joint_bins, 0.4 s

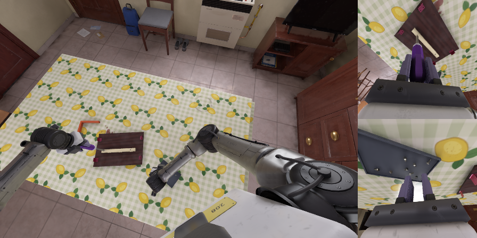R joints 36 2 -106 89 23 -91 -43, 252 64 46, 24 -17 -96, 57 82 0, 22. L joints 69 53 -92 91 76 -72 50, 529 338 242, 1 0 -100, 17 -99 0, 29. Torso joints 515. Base. Camera 209 -27 878, 32 -17 -93, -48 -88 0

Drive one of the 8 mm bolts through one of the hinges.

128 128 128 128 128 128 128 59 127 127 128 127 127 129 128 0 128 128 128 128
